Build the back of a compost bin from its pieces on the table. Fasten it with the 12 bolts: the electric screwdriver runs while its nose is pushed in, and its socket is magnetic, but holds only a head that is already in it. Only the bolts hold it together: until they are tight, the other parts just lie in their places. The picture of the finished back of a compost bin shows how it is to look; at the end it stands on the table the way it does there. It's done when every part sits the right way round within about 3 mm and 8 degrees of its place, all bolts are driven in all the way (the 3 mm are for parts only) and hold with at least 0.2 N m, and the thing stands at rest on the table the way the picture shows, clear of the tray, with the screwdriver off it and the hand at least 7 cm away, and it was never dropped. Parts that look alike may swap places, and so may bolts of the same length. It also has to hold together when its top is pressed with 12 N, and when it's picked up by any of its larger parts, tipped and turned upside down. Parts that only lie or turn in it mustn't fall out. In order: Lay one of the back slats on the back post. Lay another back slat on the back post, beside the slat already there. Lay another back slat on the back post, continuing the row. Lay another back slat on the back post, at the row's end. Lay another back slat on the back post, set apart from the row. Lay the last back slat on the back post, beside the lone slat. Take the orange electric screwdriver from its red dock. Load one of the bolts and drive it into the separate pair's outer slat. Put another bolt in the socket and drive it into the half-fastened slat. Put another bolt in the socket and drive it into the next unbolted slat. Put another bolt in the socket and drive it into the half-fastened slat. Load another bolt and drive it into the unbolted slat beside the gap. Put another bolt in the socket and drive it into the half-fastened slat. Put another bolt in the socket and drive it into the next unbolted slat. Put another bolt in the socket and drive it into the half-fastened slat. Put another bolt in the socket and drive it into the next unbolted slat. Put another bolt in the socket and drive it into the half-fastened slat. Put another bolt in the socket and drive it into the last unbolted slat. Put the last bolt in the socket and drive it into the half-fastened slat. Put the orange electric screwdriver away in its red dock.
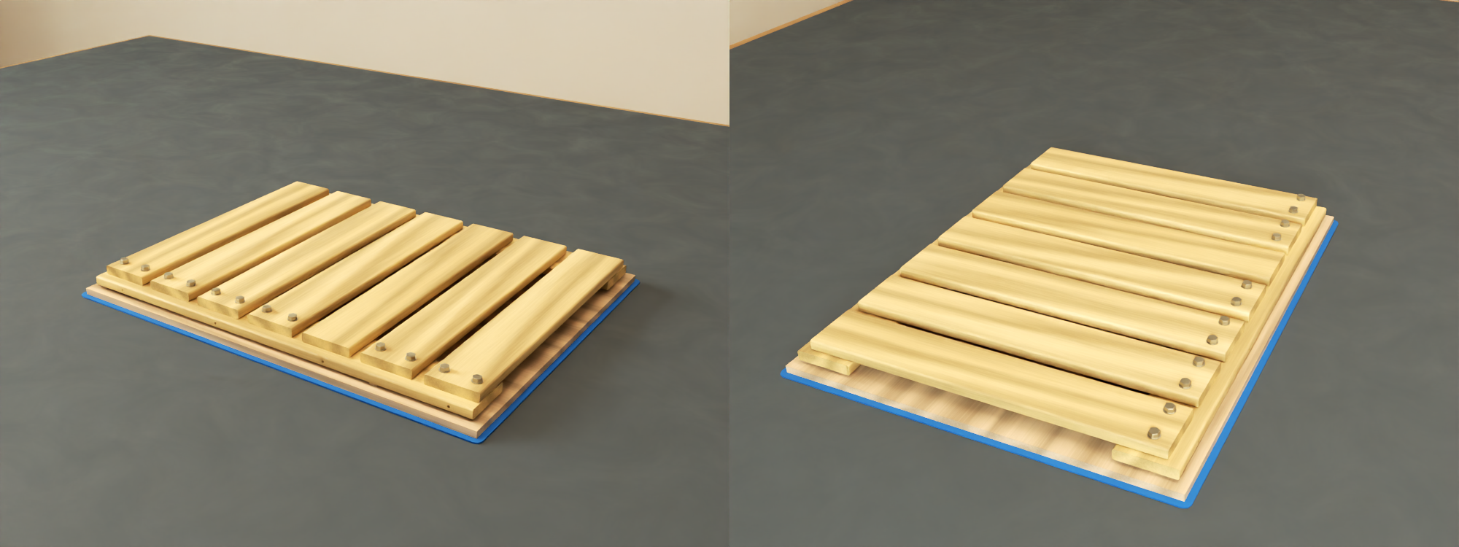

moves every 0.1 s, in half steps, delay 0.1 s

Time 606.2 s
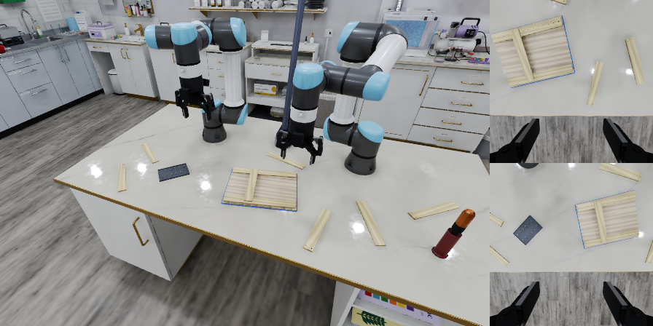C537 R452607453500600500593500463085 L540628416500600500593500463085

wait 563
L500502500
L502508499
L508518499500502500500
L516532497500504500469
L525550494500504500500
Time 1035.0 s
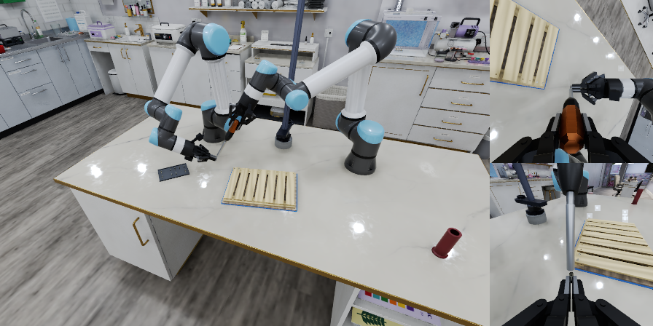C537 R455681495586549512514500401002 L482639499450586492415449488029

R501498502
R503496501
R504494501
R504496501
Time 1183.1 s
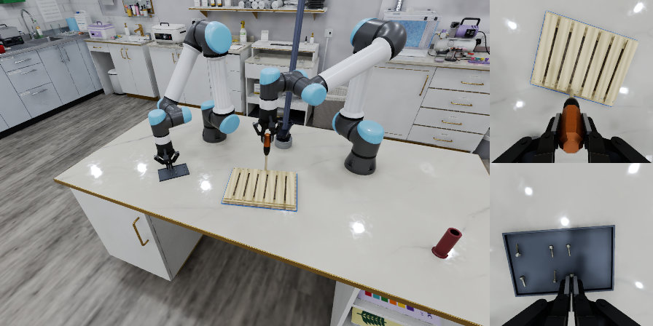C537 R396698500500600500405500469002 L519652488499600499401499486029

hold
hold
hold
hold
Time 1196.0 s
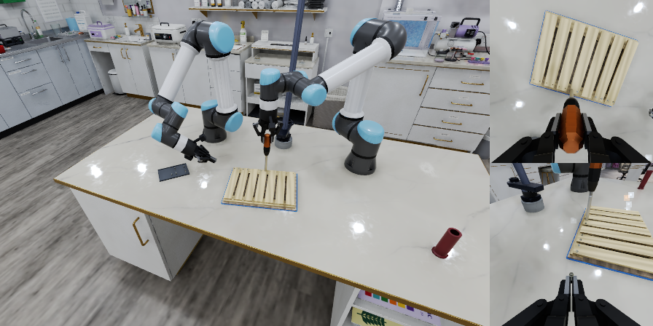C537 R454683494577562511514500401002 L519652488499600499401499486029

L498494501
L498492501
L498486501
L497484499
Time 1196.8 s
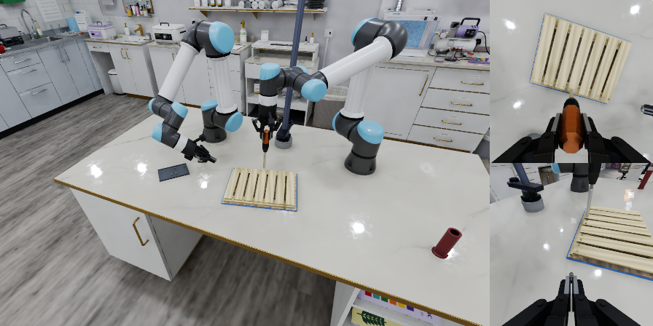C537 R454683494578562511514500401002 L516647489496600498401495486029

L443480518497500522500
L428474523495500529500
L418474526494500535500
L414474525495500537500
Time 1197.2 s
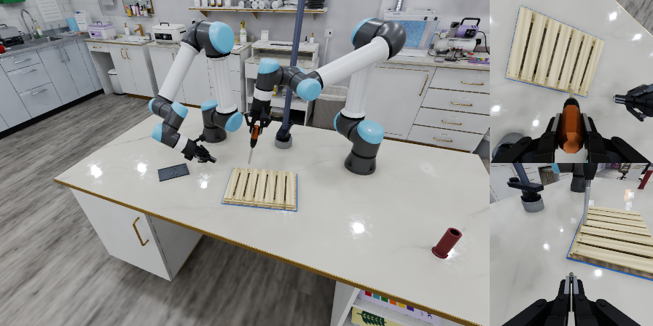C537 R454683494577562511514500401002 L501642494476597495404476486029

L417476524496500535500
L428480523497500530500
L440490517498500526500
L455500510498500520500
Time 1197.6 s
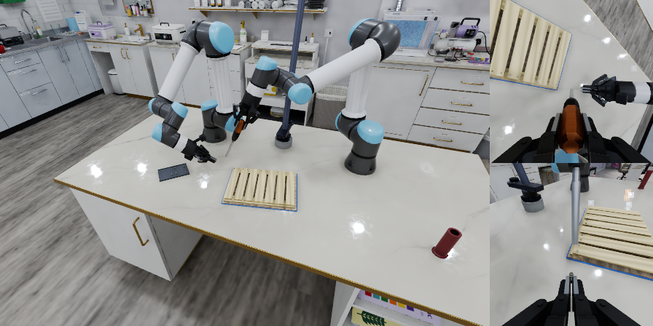C537 R454683494577562511514500401002 L485638499456589492412455487029

L474506504
L486506502499500504500
hold
hold
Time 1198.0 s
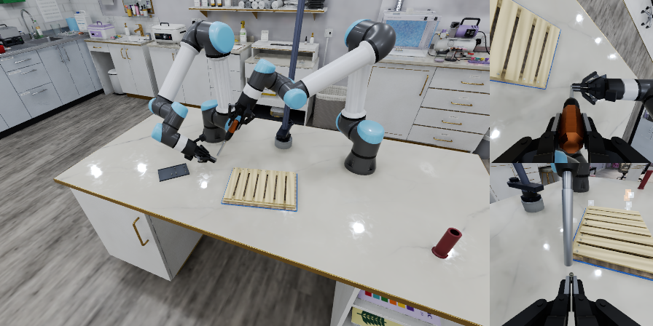C537 R454683494577562511514500401002 L481639499452587492414451487029

hold
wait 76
R500498500501500497500
R503494501501500491500
R503492503501500485500
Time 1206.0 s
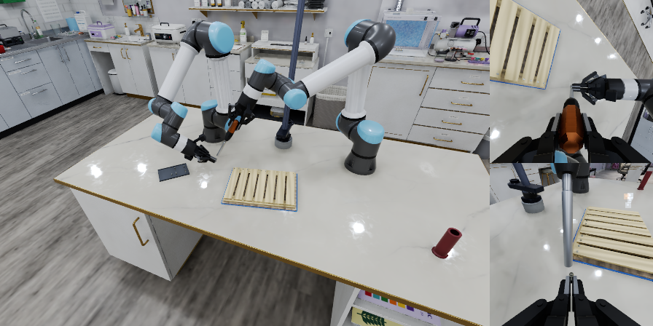C537 R454683495579560511514500401002 L481639499452587492414451487029

R502492506503500478500
R502492506504500480500
R501492504502500487500
R503494501
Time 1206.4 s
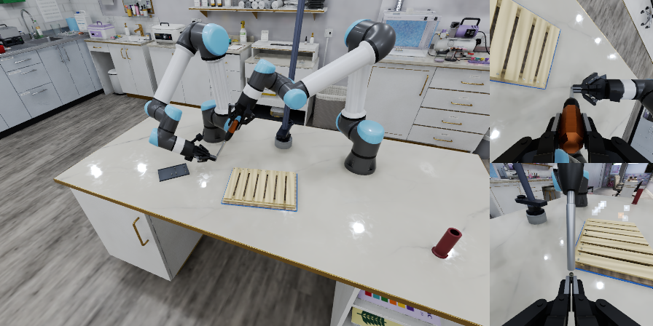C537 R455681496586549512514500401002 L481639499452587492414451487029

R502496499501500496500
R502496499
R501494502
R503496503
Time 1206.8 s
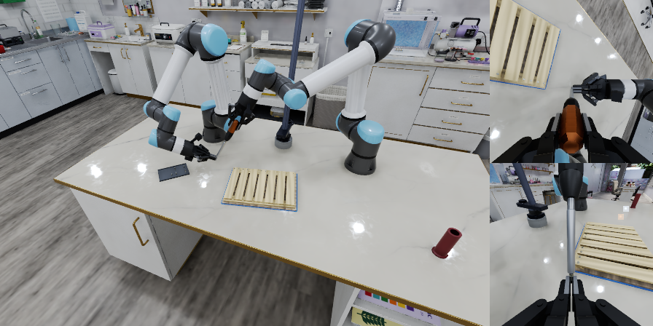C537 R455680496587548512514500401002 L481639499452587492414451487029

R504498501
R506500500
R506502500
R504500501500500506500
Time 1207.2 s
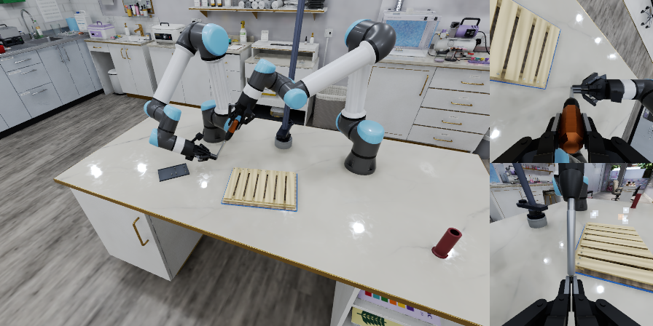C537 R456680496587548512514500401002 L482639499452587492414451487029

R502496499499500515500 L498500501499500503500
R500494500496500520500
R500494500497500522500
R502494499497500518500
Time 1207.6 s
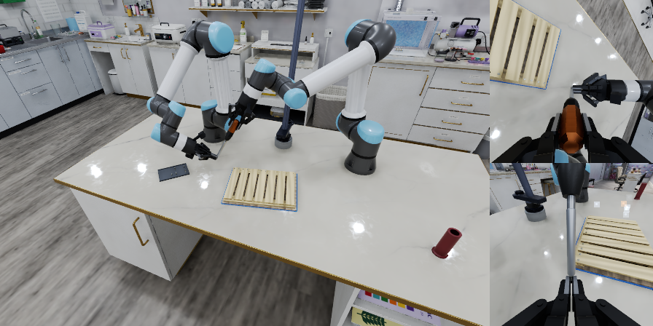C537 R456679496580559511514500401002 L482639499452587492414451487029

R504492501
R507492502
R506490500
L497504499
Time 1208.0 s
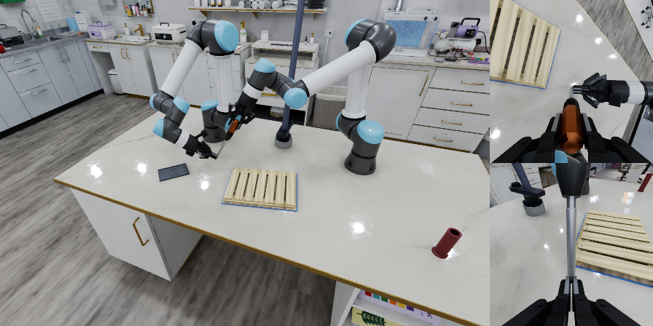C537 R457678496577563511514499401002 L482639499452587492414451487029

R504494501
R501498502
R497502499
R497502499
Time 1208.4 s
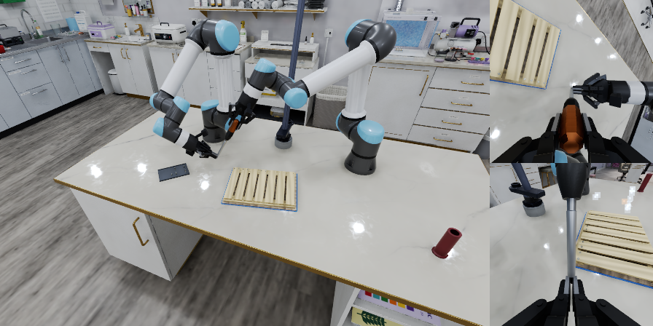C537 R456678496577563511514499401002 L482639499452587492414451487029

hold
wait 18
R500500500
R498502501
R498504501500500500504
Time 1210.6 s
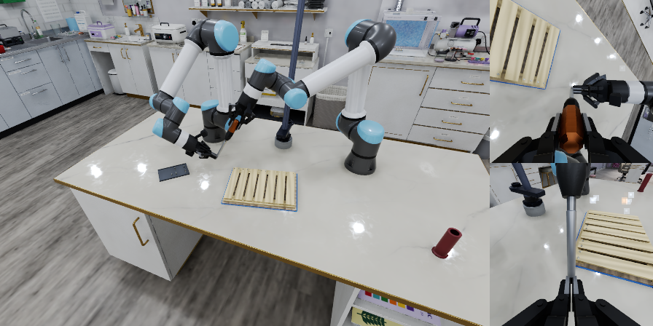C537 R456679496577563511514500401002 L482639499451587492414451487029

R500502500
hold
hold
R497498499
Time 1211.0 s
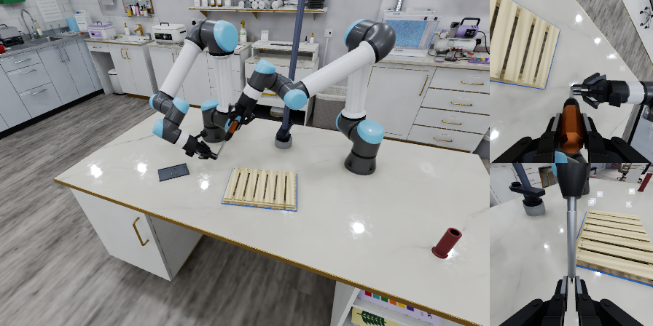C537 R456679496577563511514500401010 L481640499451587491414451487029

R493494498
R486490496 L502494499
R478482497503500501500 L506490500
R472484496506504505500 L511486501500500500500
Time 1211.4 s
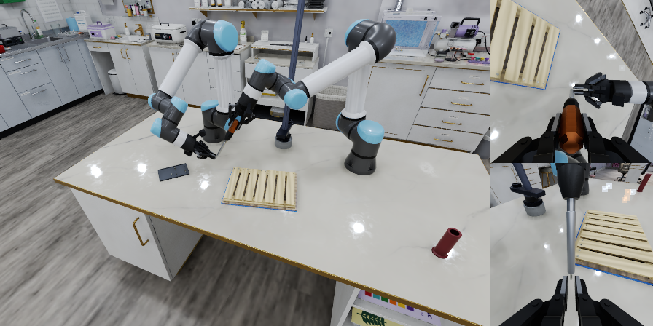C537 R453677495577563511514500401010 L482639499451587491414451487029

R467496496510510512500 L516484499499500498500
R459506496515516520500 L526488496500500494500
R448512494522524529500 L539498490502500487500
R432518492527536538500 L556506484504500480500
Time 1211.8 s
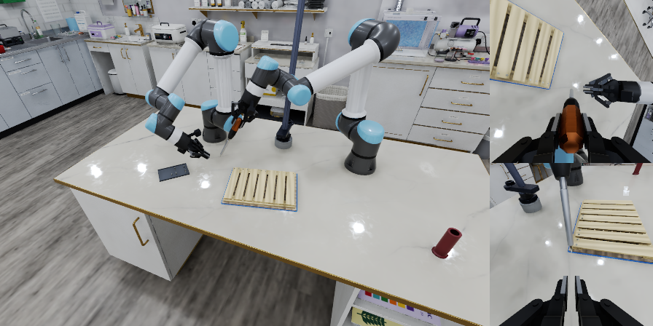C537 R444677494569572509501512401010 L488637498456589492412455487029

R418524493529544545500 L575510478504500473500
R409526491528550550500 L588512474504500467500
R409524491525554551500 L595514470505500463500
R409524491518558551500 L595514470505500463500
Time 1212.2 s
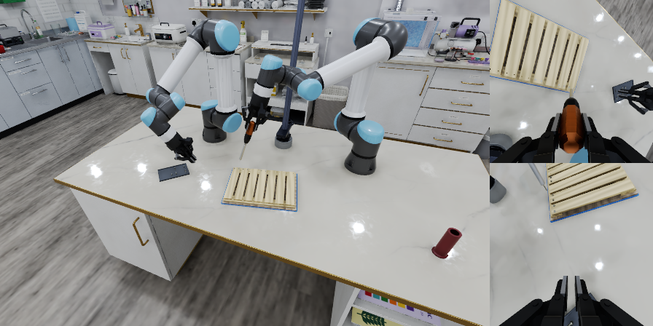C537 R425682492544590506459526413010 L506640493477597496404477486029

R409524491514560550500 L588512472504500467500
R414524494509558548500 L571512478504500472500
R423520495505552542500 L551518484503500478500
R440522496501542535500 L532520490501500485500
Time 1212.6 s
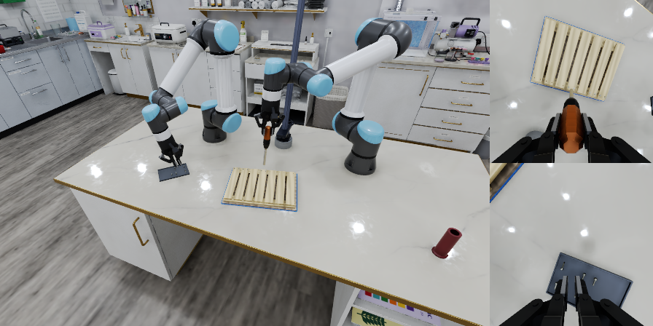C537 R406687491514599501420512441010 L522644488497600499401497486029

R456526495498532528500 L517518495
R472526498499520517500 L506510498
R485518499499510509500
R496510499
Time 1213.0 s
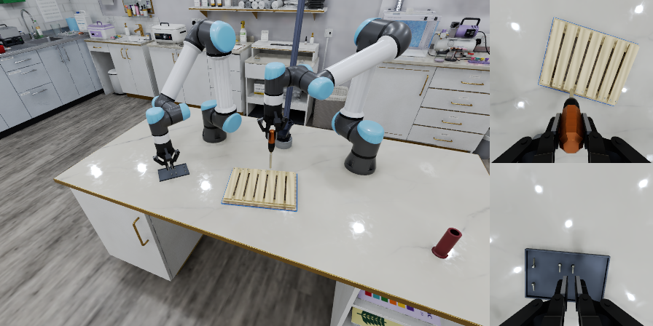C537 R399692490501600499411501455010 L524646487500600499401500486029

hold
R500502500501500502500
hold
hold
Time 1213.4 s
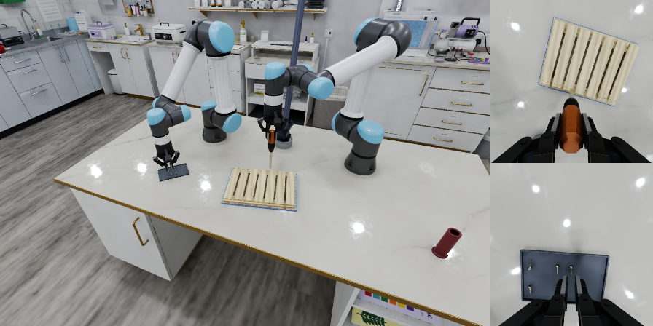C537 R399693490500600500410500456010 L524646487500600499401500486029

hold
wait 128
R500502500 L500502500
R502508499 L500504500
R502512499 L501506502
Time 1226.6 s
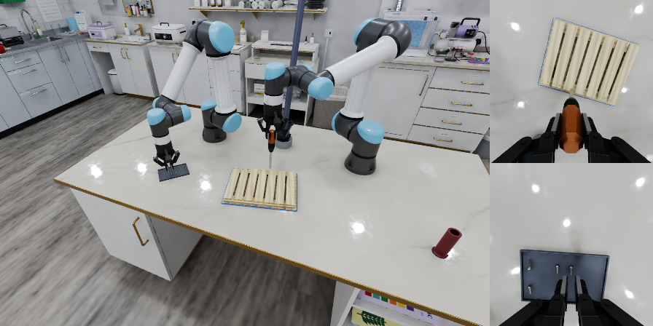C537 R399693490500600500410500456010 L524647487500600499401500486029

R499514498 L503504501
R499516498501498502500 L502502499
R500514500 L500500500
R500512500 L498502501
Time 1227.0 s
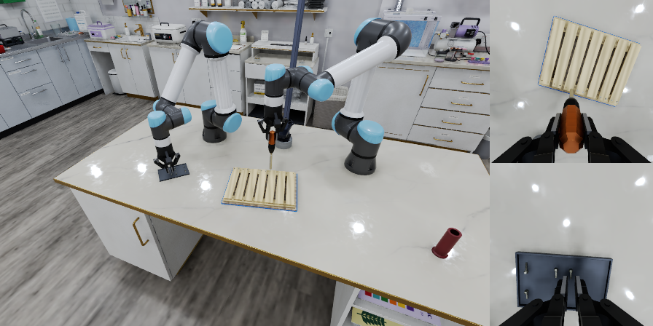C537 R399696490500600500411500455010 L524648487500600499401500486029

R499510498
R500508500 L500500500
L500500500
R500502500 L500502500
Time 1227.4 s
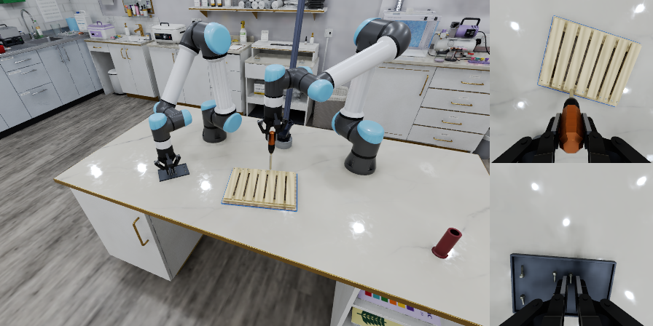C537 R399698490499600500411499455010 L524648488500600499401500486029

L500504500
L500504500
L500506500
L500506500
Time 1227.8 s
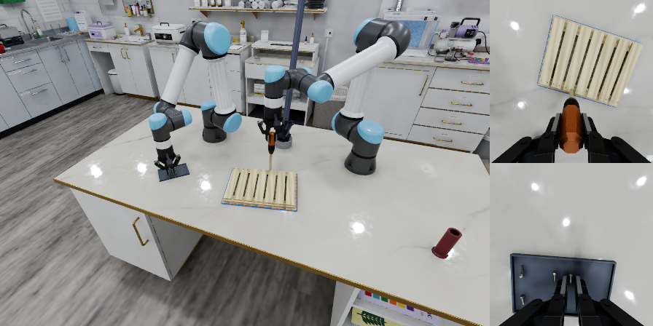C537 R399698490499600500411499455010 L524649488500600499401500486029

L500504500
hold
L500500500
hold
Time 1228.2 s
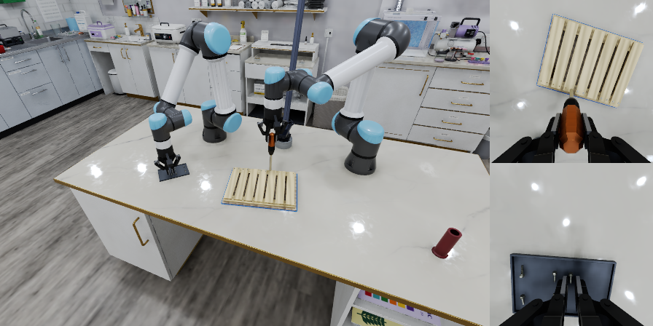C537 R399698490499600500411499455010 L524651488500600499401500486029

hold
hold
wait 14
R500502500500500500495 L500500500
R500502500500500500495 L500506500
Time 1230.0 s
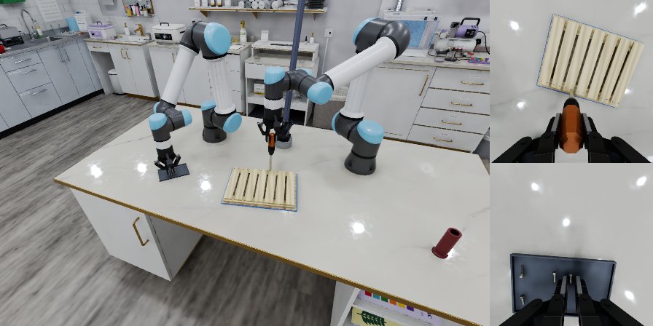C537 R399698490500600500411500455006 L524651488500600499401500486029

R500502500500500500493 L500508500
L500510500
R500500500 L500510500
R500494500 L500510500
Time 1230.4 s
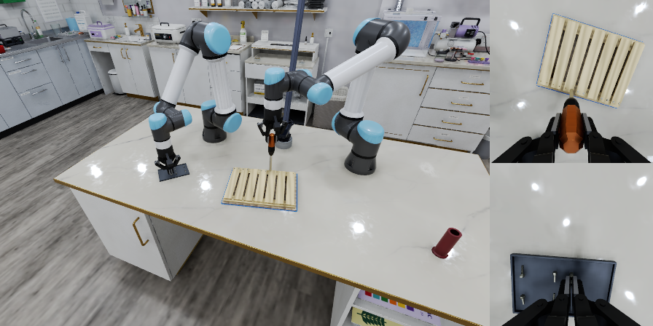C537 R399698490500600500411500455002 L524651488500600499401500486029

R502482499
R502468499
R506468500501494496500
R517474501501488491500
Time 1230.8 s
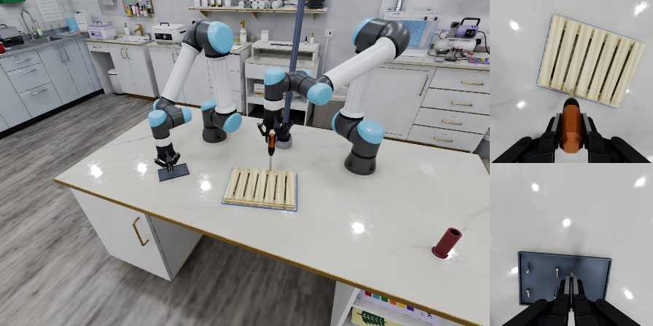C537 R400692490501600500412500453002 L524652487501600499401500486029

R535484504501478483500
R552488504500466475500
R568490503499456465500
R583490505495446458500 L500508500
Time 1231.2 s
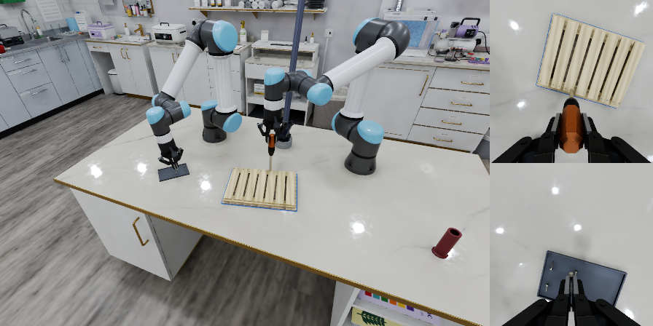C537 R411690490518598502427514433002 L524652487501600499401500486029

R590492507489442453500
R593492508484442450500
R595490508481442447500
R592488506477446447500 L500508500
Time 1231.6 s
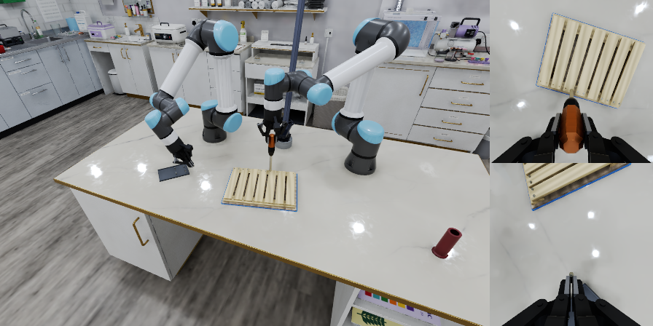C537 R431687492548587507470524408002 L524652487501600499401500486029

R587488508473452450500
R580488508470458453500
R567490506475468460500
R552490504480476469500
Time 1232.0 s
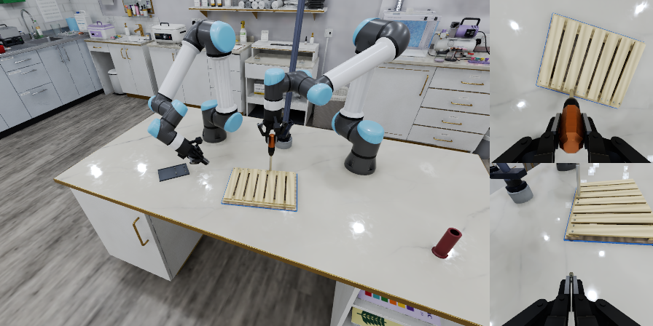C537 R448685494572569510507508401002 L524652487501600499401500486029

R534490502487486479500 L500508500
R521490500493494490500
R511494501496496495500
hold
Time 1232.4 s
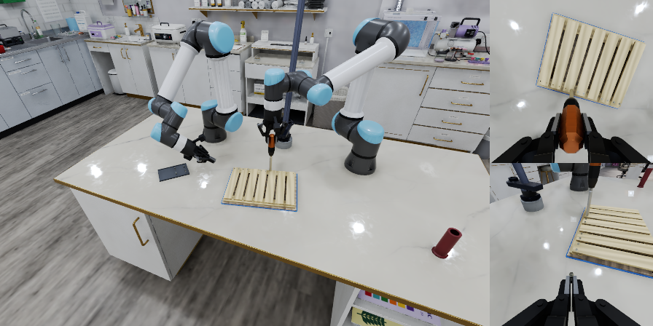C537 R454683494577563511514500401002 L524652487501600499401500486029

hold
hold
hold
hold
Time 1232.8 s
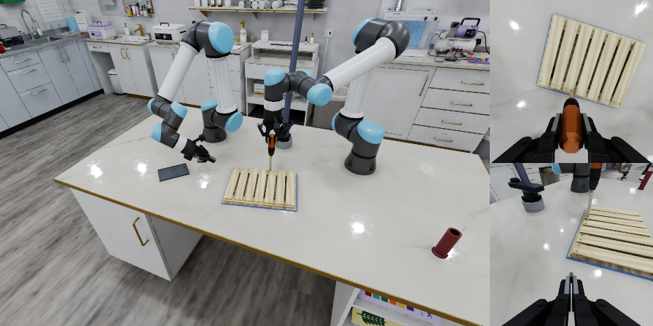C537 R454683494578562511515500401002 L524652487501600499401500486029

L500508500
hold
hold
hold
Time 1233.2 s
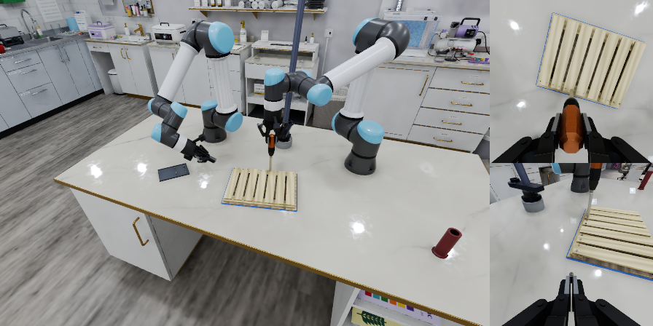C537 R454683494578562511515500401002 L524652487501600499401500486029

hold
L500508500
hold
hold
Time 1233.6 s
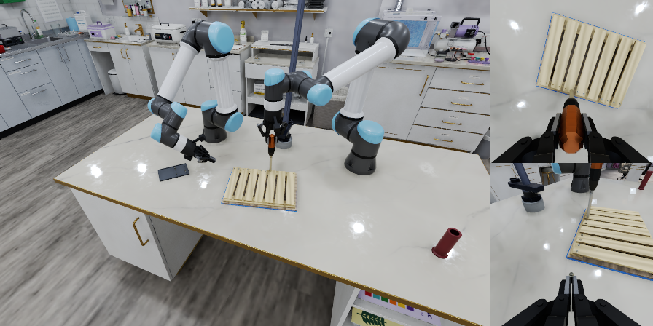C537 R454683494578562511515500401002 L524652487501600499401500486029

L500508500
hold
hold
hold
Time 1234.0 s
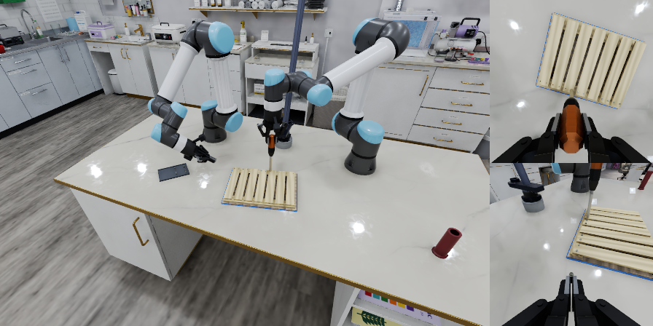C537 R454683494578562511515500401002 L524652487501600499401500486029

hold
hold
L500508500
hold
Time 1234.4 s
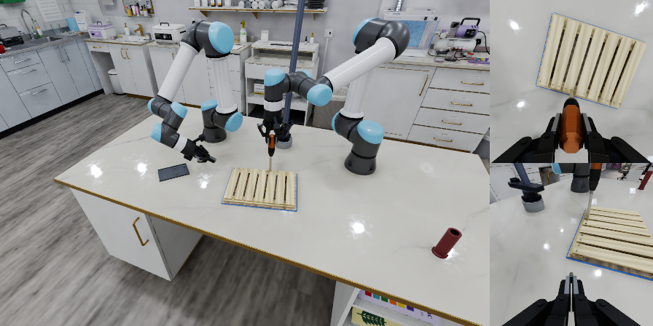C537 R454683494578562511515500401002 L524652487501600499401500486029

hold
hold
hold
L500508500
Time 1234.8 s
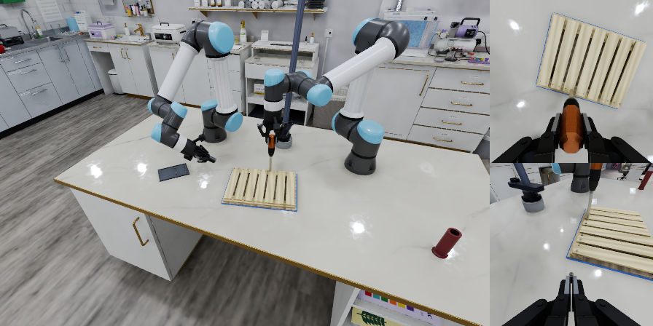C537 R454683494578562511515500401002 L524653487501600499401500486029

hold
hold
L500508500
hold
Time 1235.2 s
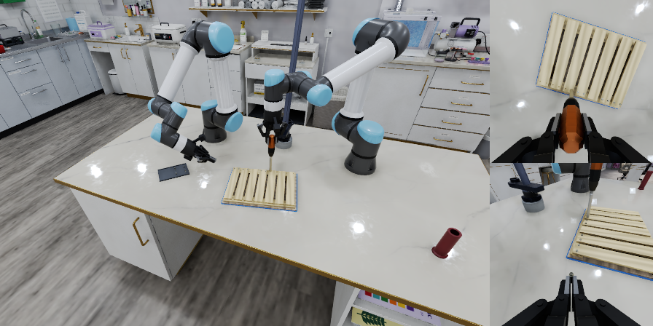C537 R454683494578562511515500401002 L524653487501600499401501486029

hold
hold
hold
hold
